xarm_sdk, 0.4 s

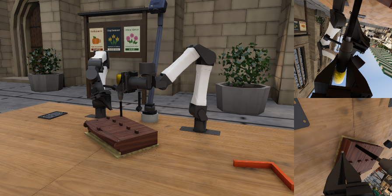R 174 -158 98, 14 45 -88, -3 89 45, 2. L 189 -92 205, -29 -96 -1, 96 -29 -2, 29. Camera 1119 433 368, -91 -37 -19, -38 93 1
right.set_servo_cartesian([174.1, -158.2, 98.0, 152.7, 8.1, 177.8])
right.set_gripper_position(22)
left.set_servo_cartesian([188.8, -91.8, 204.7, -110.8, 88.8, 142.2])
left.set_gripper_position(330)

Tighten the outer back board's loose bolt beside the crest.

right.set_servo_cartesian([174.1, -158.2, 98.0, 152.7, 8.0, 177.8])
right.set_gripper_position(6)
left.set_servo_cartesian([188.6, -91.8, 204.8, -110.9, 88.8, 142.2])
left.set_gripper_position(276)
